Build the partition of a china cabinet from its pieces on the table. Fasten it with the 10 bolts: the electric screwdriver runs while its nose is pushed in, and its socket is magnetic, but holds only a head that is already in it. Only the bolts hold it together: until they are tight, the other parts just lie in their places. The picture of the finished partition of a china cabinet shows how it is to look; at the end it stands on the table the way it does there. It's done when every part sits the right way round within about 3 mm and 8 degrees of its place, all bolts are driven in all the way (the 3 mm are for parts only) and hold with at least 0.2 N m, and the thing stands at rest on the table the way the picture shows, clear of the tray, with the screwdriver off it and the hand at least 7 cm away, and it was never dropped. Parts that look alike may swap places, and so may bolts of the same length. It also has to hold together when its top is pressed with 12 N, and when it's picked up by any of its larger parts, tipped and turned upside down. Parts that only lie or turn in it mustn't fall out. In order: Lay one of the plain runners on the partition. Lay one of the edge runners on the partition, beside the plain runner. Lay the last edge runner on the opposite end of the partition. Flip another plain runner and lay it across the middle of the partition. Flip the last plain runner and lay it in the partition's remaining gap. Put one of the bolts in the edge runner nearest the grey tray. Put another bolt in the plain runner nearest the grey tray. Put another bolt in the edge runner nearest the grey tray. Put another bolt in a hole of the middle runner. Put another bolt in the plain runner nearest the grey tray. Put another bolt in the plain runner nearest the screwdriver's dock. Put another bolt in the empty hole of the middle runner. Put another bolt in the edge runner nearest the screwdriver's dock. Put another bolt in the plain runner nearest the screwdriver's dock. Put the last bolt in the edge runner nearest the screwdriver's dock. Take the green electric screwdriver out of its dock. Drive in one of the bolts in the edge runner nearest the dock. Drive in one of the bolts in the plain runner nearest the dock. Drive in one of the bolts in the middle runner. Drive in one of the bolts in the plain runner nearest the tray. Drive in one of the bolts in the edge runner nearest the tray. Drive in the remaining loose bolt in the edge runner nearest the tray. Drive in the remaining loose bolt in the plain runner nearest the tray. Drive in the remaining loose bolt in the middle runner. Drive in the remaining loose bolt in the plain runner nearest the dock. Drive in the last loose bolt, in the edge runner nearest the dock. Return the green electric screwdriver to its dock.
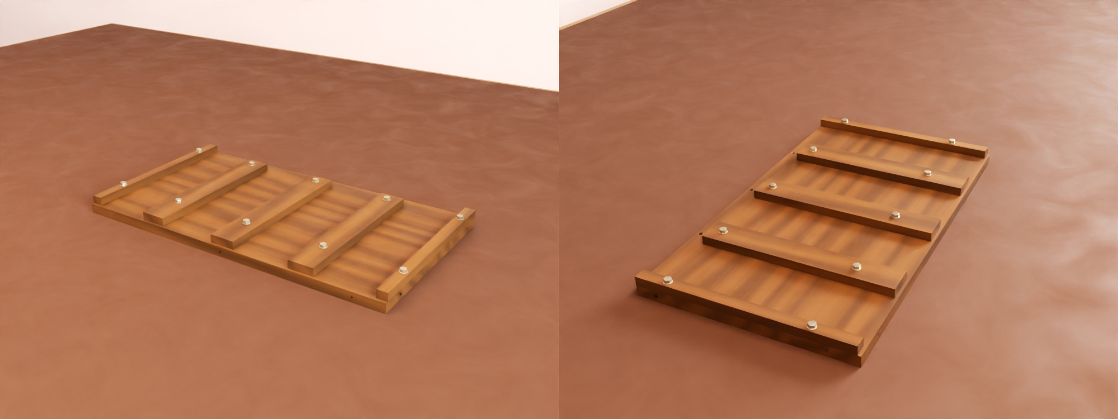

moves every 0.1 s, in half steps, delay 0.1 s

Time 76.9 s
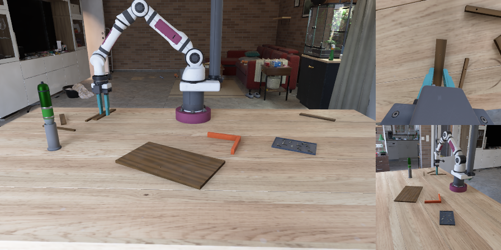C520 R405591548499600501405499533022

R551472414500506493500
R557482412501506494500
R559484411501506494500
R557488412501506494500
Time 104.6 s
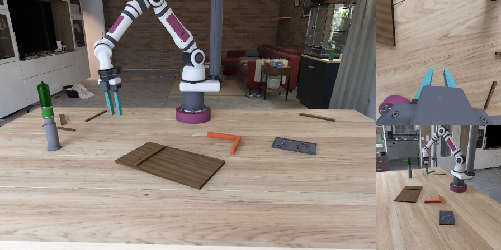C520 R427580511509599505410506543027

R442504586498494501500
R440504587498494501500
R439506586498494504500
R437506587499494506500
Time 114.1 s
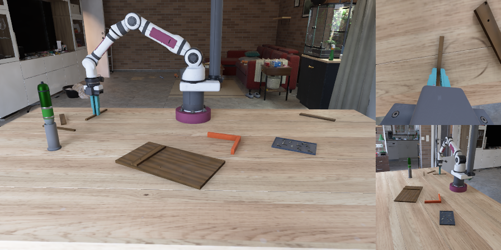C520 R388597568498600501405498532008

R531452434501504494500
R541464417500504493500
R547478410500506493500
R555484409500506493500
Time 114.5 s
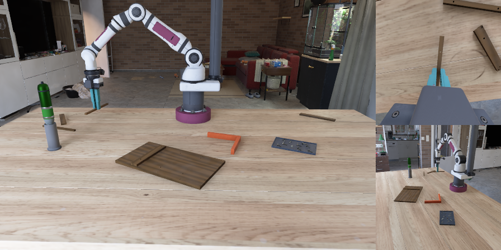C520 R394588555500600501406500534008

R559486411500506493500
R561488412501506494500
R563488410502506496500
R562490409502506496500
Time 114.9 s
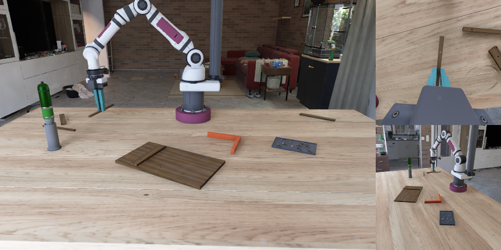C520 R405585539504600503407502537008

R561492407500506497500
R558492407499506498500
R559496408500506500500
R558502407500508500500
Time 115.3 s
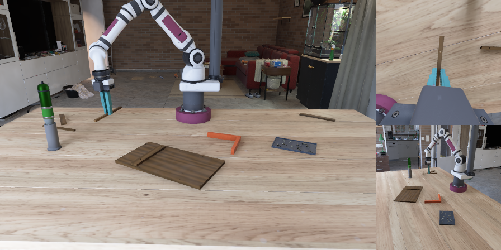C520 R418583519504600505409502541008

R558506407500508500500
R555508406498506501500
R555510406497506502500
R555512406495506504500
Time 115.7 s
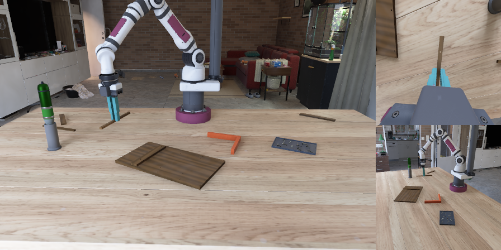C520 R432583497503600506411500546008

R556516408495506504500
R556516411494506502500
R555516416494506502500
R552518429494506502500
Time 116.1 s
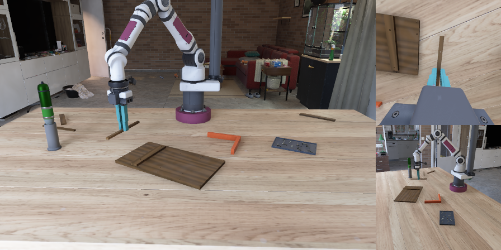C520 R442586480500600505413498550008

R542526443
R532534459496504501500
R521538474
R508534487
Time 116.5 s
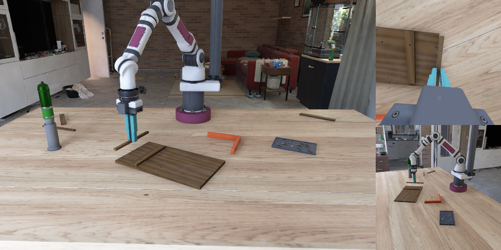C520 R452590466499600502415498553008

R501524494
R502512499
R500504500
hold
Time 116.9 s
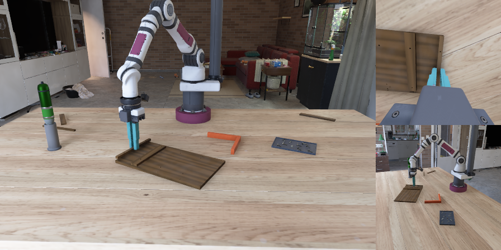C520 R454597463499600501416498554008

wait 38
R500502500
R500506500
R499508498
R500508497
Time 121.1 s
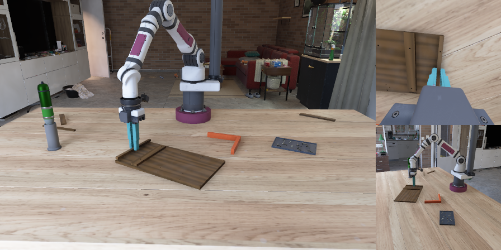C520 R454597463499600501416498554008

R502506499
R500504500
hold
hold
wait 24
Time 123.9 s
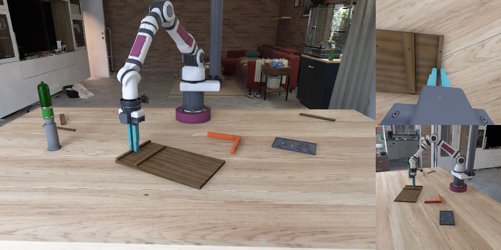C520 R454598463499600501416498554008

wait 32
R500504500500500500515
R500502500500500500511
R500500500
hold
hold
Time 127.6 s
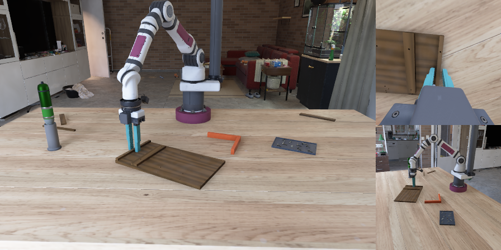C520 R454598463499600501416498554019

hold
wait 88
R500496500500500500508
R498476501
R492456506500504500500
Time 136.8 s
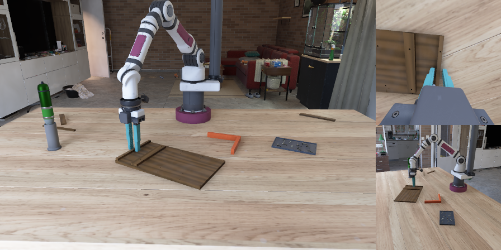C520 R454598463499600501416498554019

R473448518502514499500
R454450529503524498500
R443464538503532498500
R437478542504536499500
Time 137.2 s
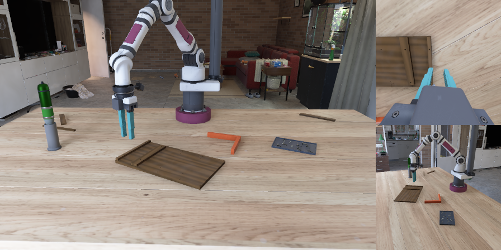C520 R448587466500600502421499562027

R434486545506538498500
R432488546506538498500
R432492546504536499500
R431494544504536499500
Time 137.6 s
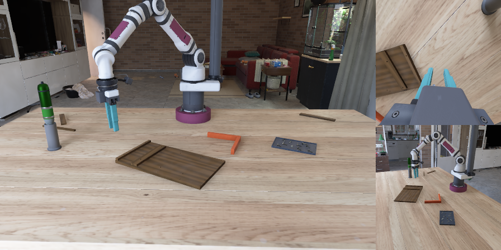C520 R434583475503600504441498581027

R431494544504538499500
R431494544503538500500
R428496547504538502500
R424500549504536502500
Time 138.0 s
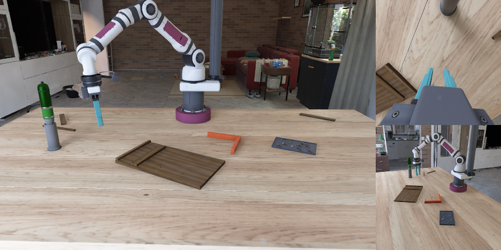C520 R417582486506600505469497595027

R423502550501536502500
R424504552500538503500
R424508555501538504500
R422510559501536504500
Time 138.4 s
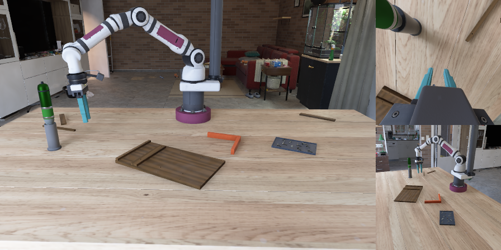C520 R400582497507600504497496600027

R420512560500536507500
R422514559499536508500
R426516555499532508500
R434518549499526508500
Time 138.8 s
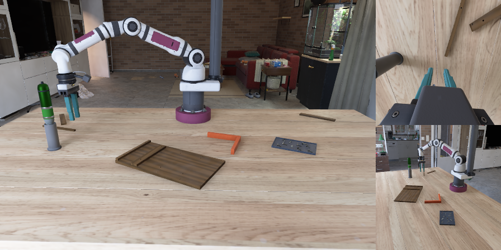C520 R383585509504600502523497597027

R450524537499518506500
R468530524499512506500
R482530513
R492524503500502503500
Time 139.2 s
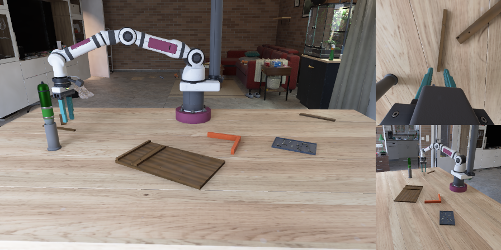C520 R374590517501600501536498593027

R497514500
hold
hold
hold
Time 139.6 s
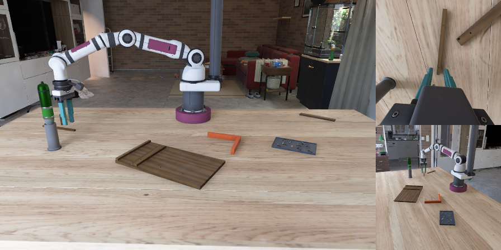C520 R374593517501600501536499593027

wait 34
R494506502
R483514508
R480522510
R485530506
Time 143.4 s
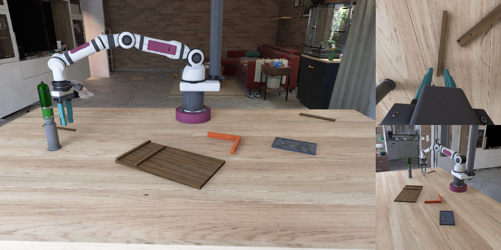C520 R372594517501600501536499593027

R492530503
R496524501
R497514500
hold
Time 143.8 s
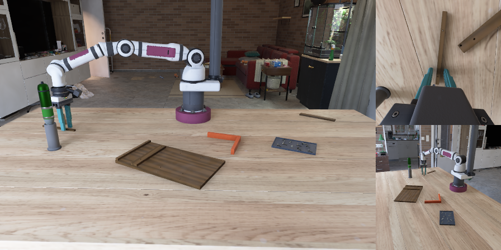C520 R370599518501600501536499593027

R498502501
hold
R500500500500500500472
hold
